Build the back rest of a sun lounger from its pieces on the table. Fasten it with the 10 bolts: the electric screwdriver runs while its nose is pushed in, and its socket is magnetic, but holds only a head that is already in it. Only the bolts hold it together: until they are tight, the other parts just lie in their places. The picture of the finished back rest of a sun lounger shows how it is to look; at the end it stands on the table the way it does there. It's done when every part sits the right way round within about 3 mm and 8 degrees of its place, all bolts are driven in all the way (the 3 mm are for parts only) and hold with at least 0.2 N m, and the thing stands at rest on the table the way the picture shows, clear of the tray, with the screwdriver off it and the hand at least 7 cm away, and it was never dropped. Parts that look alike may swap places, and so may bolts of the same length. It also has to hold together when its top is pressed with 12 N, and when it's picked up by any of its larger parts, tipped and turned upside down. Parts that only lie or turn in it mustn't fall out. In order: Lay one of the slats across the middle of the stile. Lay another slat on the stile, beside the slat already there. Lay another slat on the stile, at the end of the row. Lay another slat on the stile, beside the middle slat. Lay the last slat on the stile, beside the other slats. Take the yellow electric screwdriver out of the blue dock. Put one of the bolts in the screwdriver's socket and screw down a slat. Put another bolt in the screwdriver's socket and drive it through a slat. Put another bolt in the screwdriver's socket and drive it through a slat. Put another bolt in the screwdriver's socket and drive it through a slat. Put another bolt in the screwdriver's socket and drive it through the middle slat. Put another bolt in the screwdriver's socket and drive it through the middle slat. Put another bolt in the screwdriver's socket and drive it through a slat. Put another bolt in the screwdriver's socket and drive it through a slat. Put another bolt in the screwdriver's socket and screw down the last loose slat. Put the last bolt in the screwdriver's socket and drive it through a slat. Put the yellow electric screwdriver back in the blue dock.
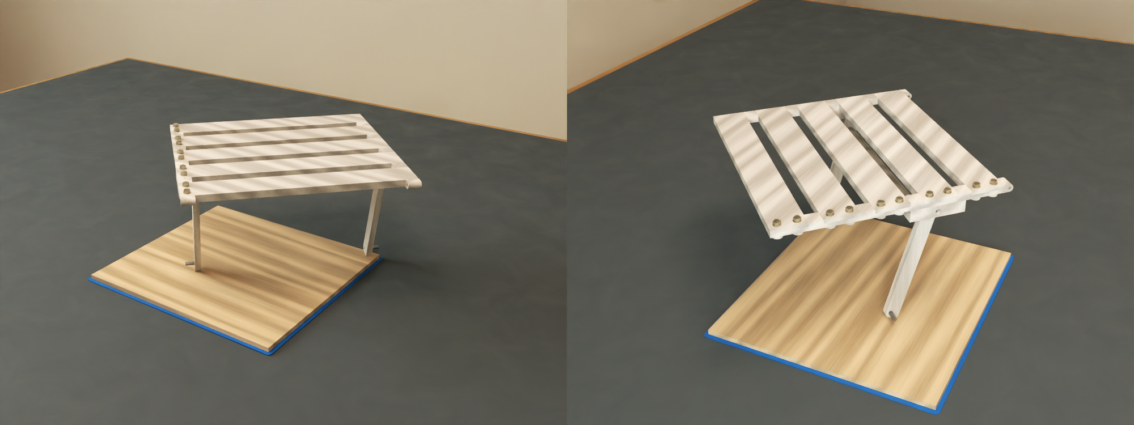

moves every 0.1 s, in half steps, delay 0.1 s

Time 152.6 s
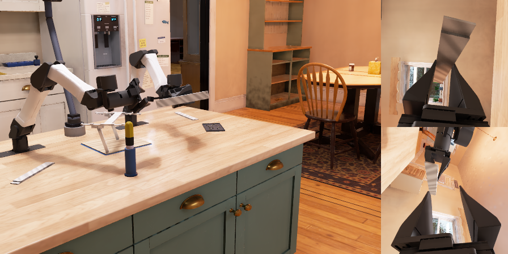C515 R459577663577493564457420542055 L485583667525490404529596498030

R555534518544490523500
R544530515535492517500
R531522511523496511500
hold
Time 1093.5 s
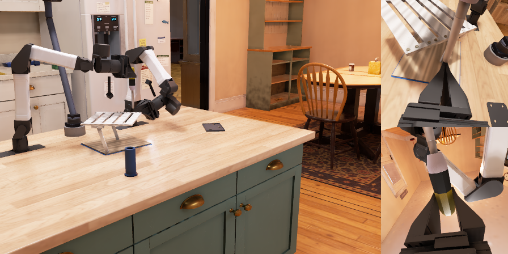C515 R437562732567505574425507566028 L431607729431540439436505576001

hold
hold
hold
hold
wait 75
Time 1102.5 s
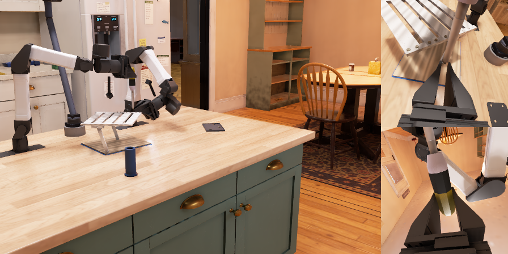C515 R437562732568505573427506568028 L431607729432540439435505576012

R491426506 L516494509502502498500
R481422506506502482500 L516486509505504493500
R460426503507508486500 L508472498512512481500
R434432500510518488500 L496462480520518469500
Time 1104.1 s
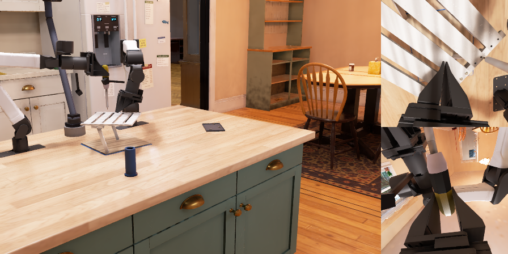C515 R410558717593505537463505593028 L418604702479598493469500595003

L501522496501500496500
L500522502505500497500
L505520503507500494500
L507520505
L508522506509500494500
L508522508
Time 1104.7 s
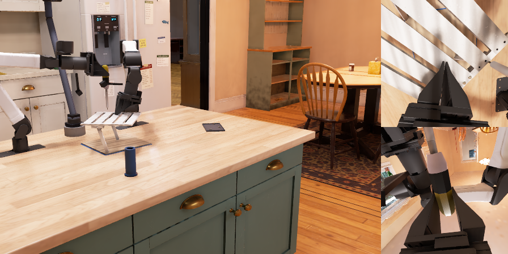C515 R410558717593505537463505593028 L418605701481598492469502595003

hold
hold
hold
hold
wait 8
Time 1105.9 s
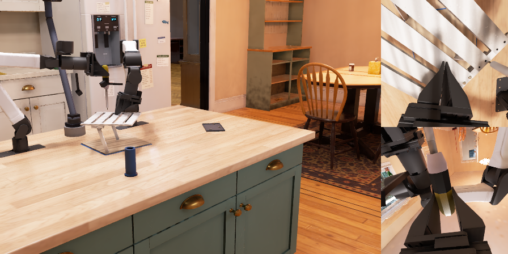C515 R410558717593505537463505593028 L418605701481598492469502595003

hold
hold
hold
hold
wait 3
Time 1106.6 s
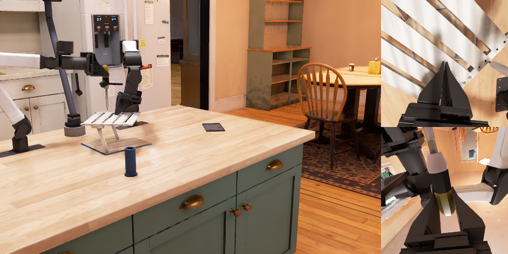C515 R410558717593505537463505593028 L418605701481598492469502595003

hold
hold
hold
hold
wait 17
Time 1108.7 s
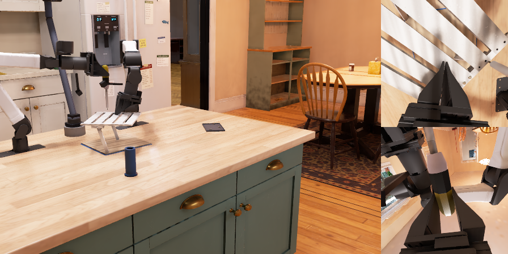C515 R410558717593505537463505593028 L418605701481598492469502595003

hold
hold
hold
hold
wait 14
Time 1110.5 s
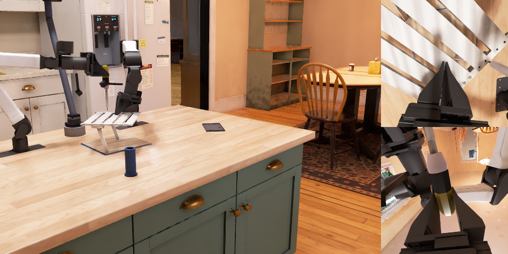C515 R410558717593505537463505593028 L418605701481598492469502595003

hold
hold
hold
hold
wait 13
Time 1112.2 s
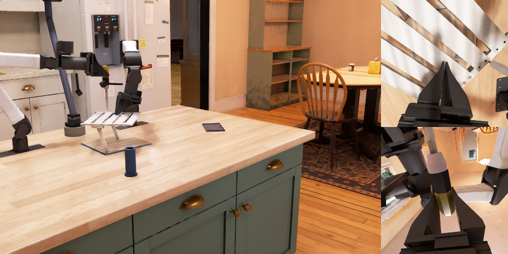C515 R410558717593505537463505593028 L418605701481598492469502595003

hold
hold
hold
hold
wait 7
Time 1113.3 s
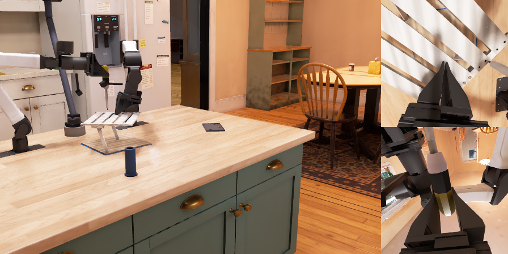C515 R410558717593505537463505593028 L418605701481598492469502595003

hold
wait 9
R502464500505500487500
R509472502506500490500
R512478506
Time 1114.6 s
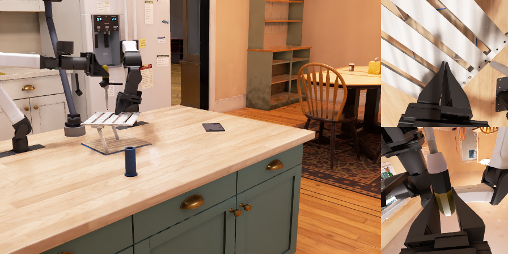C515 R410558717593505537463505593028 L418605701481598492469502595003

R514480507508500492500
R513478505
R512474506508500490500
R509472504506500488500
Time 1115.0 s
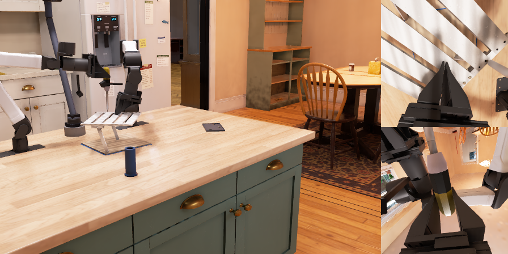C515 R411561717593508537463503593028 L418605701481598492469502595003

R507472503
R506476501504500489500
R508478500504500491500
R507480503504500491500
R507482503502500491500
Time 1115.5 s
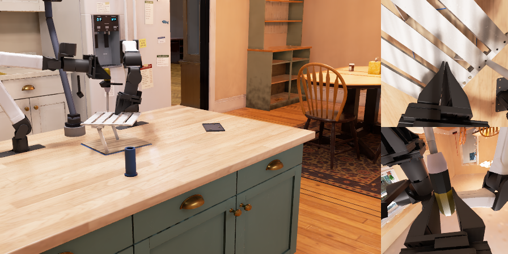C515 R412562718593509537463503593028 L418605701481598492469502595003

R507478503
R507478503504500491500
R506478501
hold
R505478503
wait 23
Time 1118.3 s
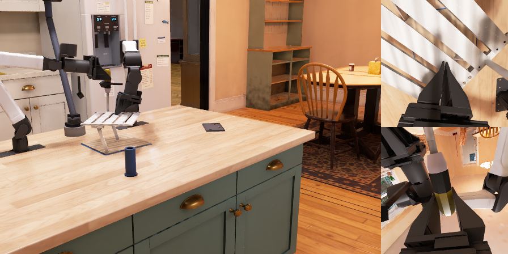C515 R412563718592510537462504593028 L418605701481598492469502595003

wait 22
R504490501501500496500
R502516502497500505500
R498550500493500516500
R493588495488502527500
R486626491481502541500
R475664487475502555500
R467686483473502563500
R463690480472502566500
R460692478
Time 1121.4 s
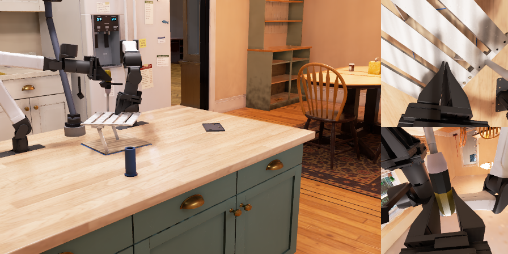C515 R412565718592511537462503592028 L418605701481598492469502595003

hold
R461690480
R463690480472502566500
hold
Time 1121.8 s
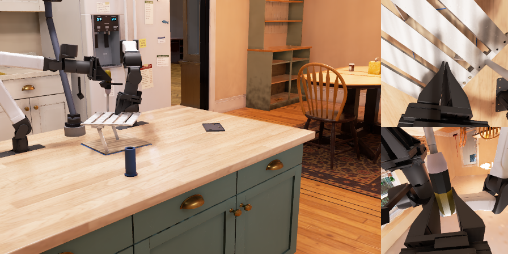C515 R412565718592512537462503592028 L418605701481598492469502595003

hold
hold
R462686478
hold
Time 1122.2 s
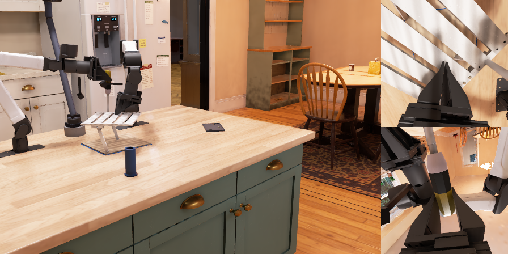C515 R412566718592512537462503593028 L418605701481598492469502595003

hold
hold
R463688480
hold
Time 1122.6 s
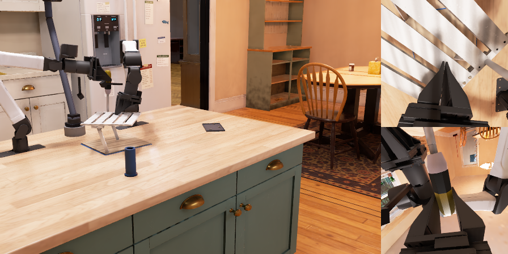C515 R412566718592512537462503593028 L418605701481598492469502595003

R460684478
hold
hold
hold
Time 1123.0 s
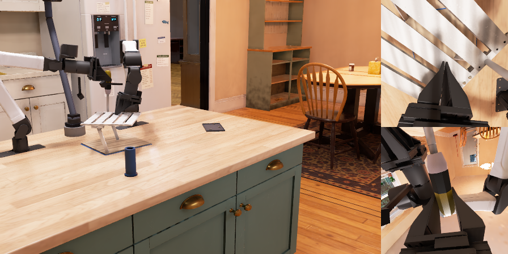C515 R412566718592512537462503593028 L418605701481598492469502595003

R461686480
hold
hold
hold
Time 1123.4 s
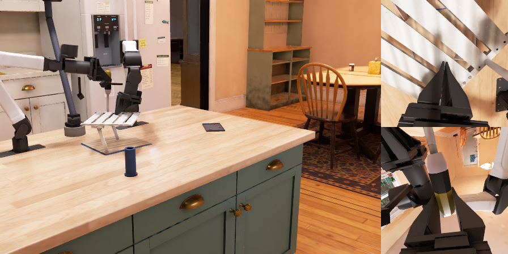C515 R412566718592512537462503593028 L418605701481598492469502595003

hold
hold
hold
R463686480
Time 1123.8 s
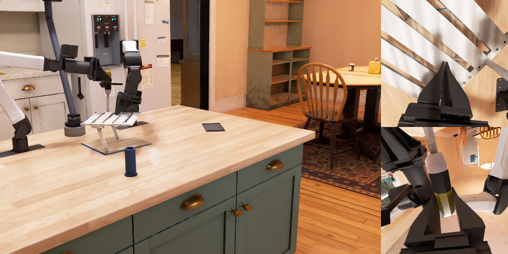C515 R412566718592512537462503593028 L418605701481598492469502595003

R463686480471500564500
R460684478
hold
hold
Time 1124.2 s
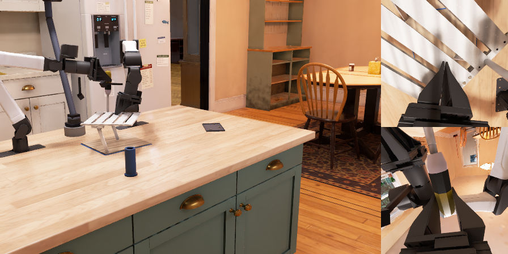C515 R412566718592512537462503593028 L418605701481598492469502595003

hold
hold
hold
hold
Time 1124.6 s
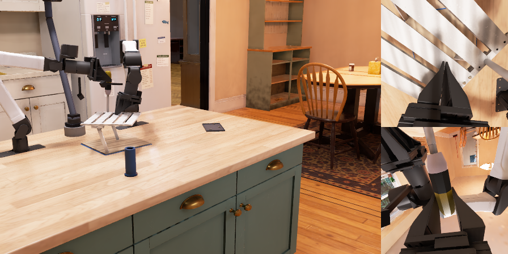C515 R412566718592513537462503592028 L418605701481598492469502595003

hold
R465672479474502559500
R474642483478502548500
R483610487484502536500
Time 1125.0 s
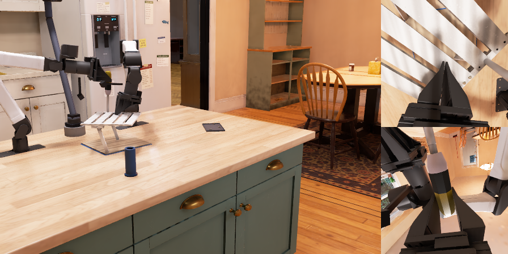C515 R412566718592512537462504592028 L418605701481598492469502595003

R494570491489502523500
R501536496494502512500
R506510499498502502500
R508494498501502496500
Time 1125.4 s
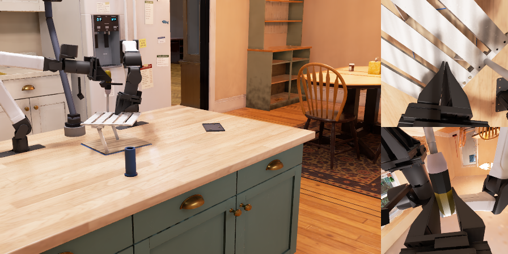C515 R412565718592511537462504592028 L418605701481598492469502595003

R508492498501502496500
hold
hold
hold
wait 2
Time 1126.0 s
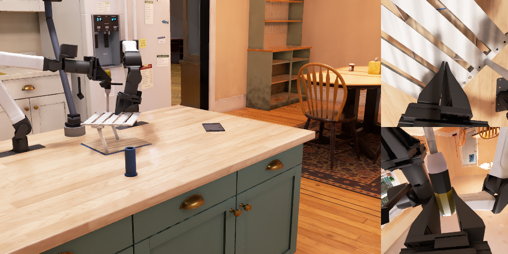C515 R412564718592510537462504593028 L418605701481598492469502595003

hold
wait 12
R506488501503502493500 L508522508511500493500
R502464500507502484500 L510526510
R499438496508502474500 L511528512513500493500
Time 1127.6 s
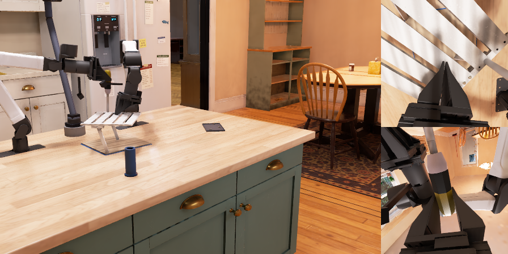C515 R412564718592510537462504592028 L418605701481598492469502595003

R495414495512502464500 L512532516515500493500
R491390496515502456500 L515536519
R488370494518502453500 L513538522517500492500
R487360495518500453500 L512540524519500492500
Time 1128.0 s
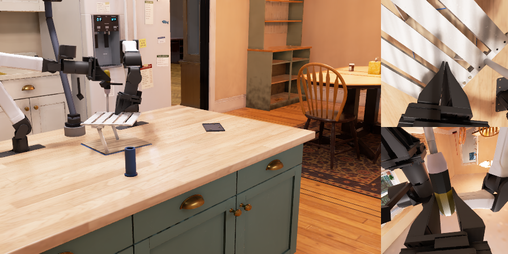C515 R411564718593507537463504593028 L418605701482598492469502595003

R491374496514500462500
R498406498507500476500
R502432500503500487500
R502446502500500492500 L514540524
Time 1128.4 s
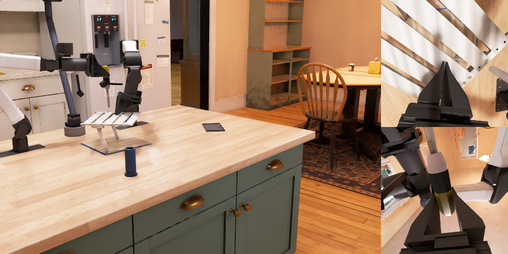C515 R410558717593501537463504593028 L418605701482598492469502595003

R504454501502500491500
hold
R502454502
hold
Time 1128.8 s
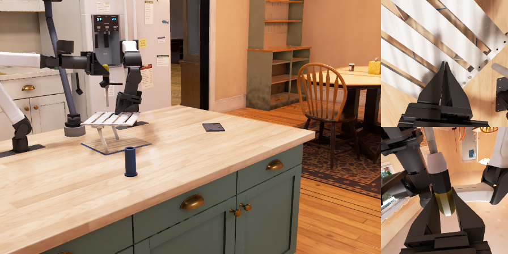C515 R410558717593505537463505593028 L418605701482598492469502595003

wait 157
L513538522
L511534520517500492500
L509522514511500495500
L508508506507500496500
L509494504503500497500
L520478506501500496500
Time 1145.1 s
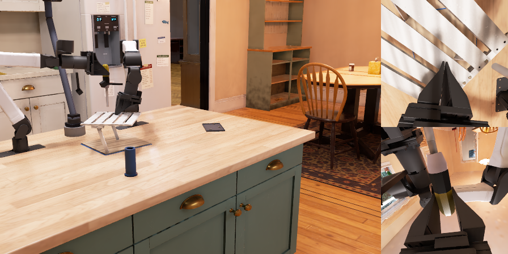C515 R410557717593505537463505593028 L418605701481598492469502595003

L535462511496504493500
L558452522494506491500
L579450533492508490500
L596452542493512487500
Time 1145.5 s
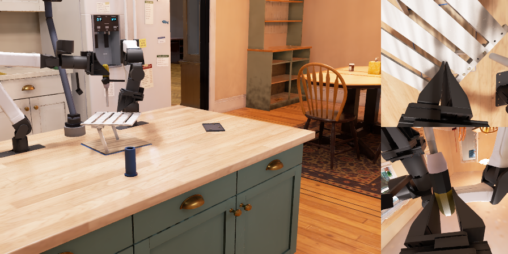C515 R410557717593505537463505593028 L422601703483598492471503596003

L607466546495514487500
L611482547499514488510
L616498550502514489500
L616510552504516489500
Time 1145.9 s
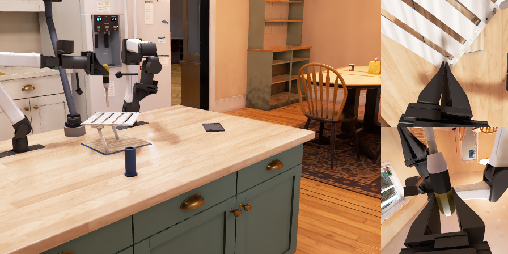C515 R410557717593505537463505593028 L439595710488599490478507597003

L613526557506516490500
L609540564508518492500
L607546566508518492500
L610544570508518492500
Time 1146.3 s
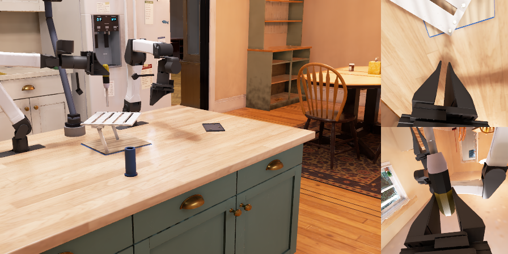C515 R410557717593505537463505593028 L460599721494600494489505599013

L610544570506518492500
L614546569506518490500
L615546566506518488500
L616548570506518488500
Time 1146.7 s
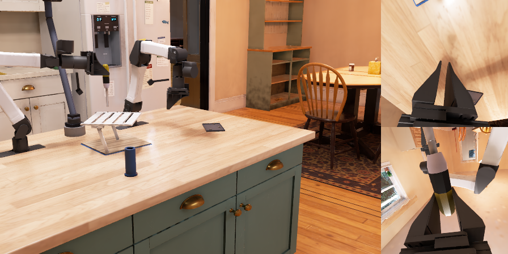C515 R410557717593505537463505593028 L476606731498600497499503600013

L618548570504518489500
L616548568504518489500
L613550567504518489500
L611550565504518489500
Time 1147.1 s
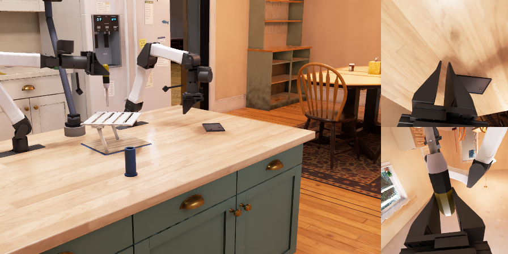C515 R410557717593505537463505593028 L495614743504600500510500600013

L610550568504518489500
L609548574503518487500
L609548576501518487500
L606548570501518487500
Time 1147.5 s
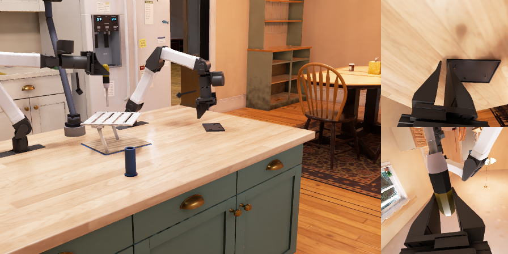C515 R410557717593505537463505593028 L513622754510599501520497598013

L602548563501518487500
L594548555499516488500
L580542548499514488500
L564534537498510490500
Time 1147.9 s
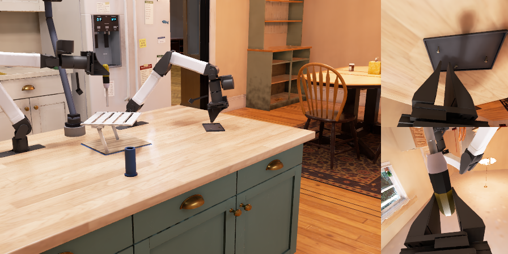C515 R410557717593505537463505593028 L530629765518598500531495595013

L543522525499506494500
hold
L513508505
hold
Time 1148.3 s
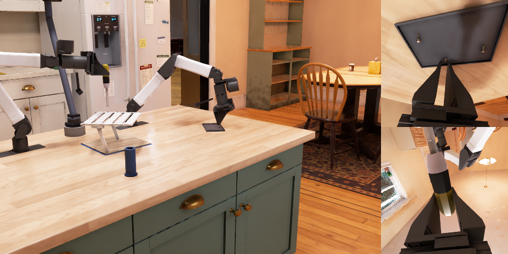C515 R410557717593505537463505593028 L537633770522598499534493594013

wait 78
L506510501
L503516503498502502500
L501526506
L499530506501500504500
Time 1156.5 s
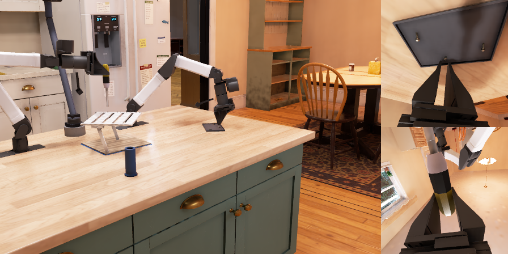C515 R410557717593505537463505593028 L538633770522598499535494594013

L499532504
L497530505501500504500
L497528505
hold
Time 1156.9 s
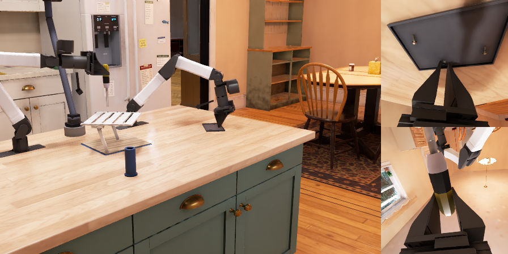C515 R410557717593505537463505593028 L538636771522598499535494593013

hold
L497518503
hold
L497518505
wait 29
L497520503501500504500
hold
L495520503
L494520501
L494520501501500504487
hold
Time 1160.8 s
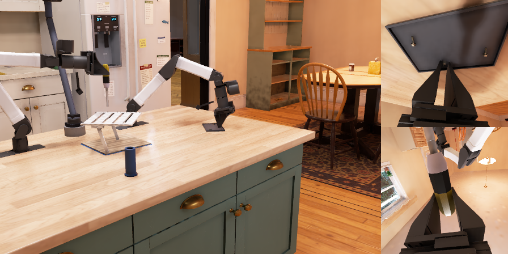C515 R410557717593505537463505593028 L538637770521598499535494593013

L495516503
L496500501500500502500
L502480498500500500500
L497472503500500498500
L493472504
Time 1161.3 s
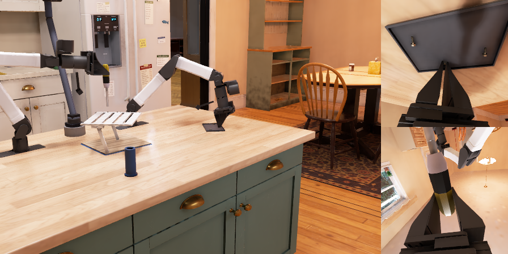C515 R410557717593505537463505593028 L538636770521598499535493593006

L487478505
L483486508499500496500
L487502507500500498500
L491518506500500500500
